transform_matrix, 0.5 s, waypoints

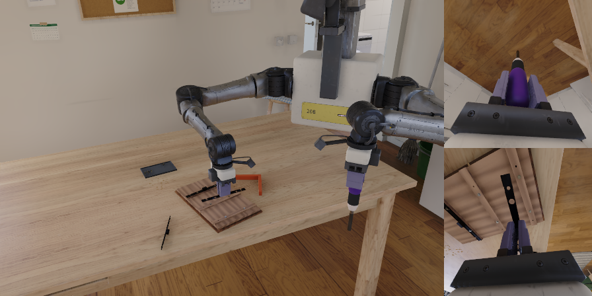R 507 -238 109, 0 0 -100, 60 80 0, 7. L 530 185 276, 0 -1 -100, -100 -2 0, 34. Base. Camera 1384 286 763, -78 -46 -43, -49 87 -4
right matrix: -0.803 0.596 -0.001 0.507 0.596 0.803 0.001 -0.238 0.001 0.000 -1.000 0.109; gripper: 0.007
left matrix: 0.021 -1.000 0.001 0.530 -1.000 -0.021 -0.009 0.185 0.009 0.000 -1.000 0.276; gripper: 0.034
base: 0.000 0.000 0.000

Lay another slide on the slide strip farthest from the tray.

right matrix: -0.896 0.445 0.002 0.502 0.445 0.896 0.006 -0.203 0.001 0.006 -1.000 0.082; gripper: 0.000
left matrix: 0.021 -1.000 0.001 0.530 -1.000 -0.021 -0.009 0.185 0.009 -0.001 -1.000 0.277; gripper: 0.001
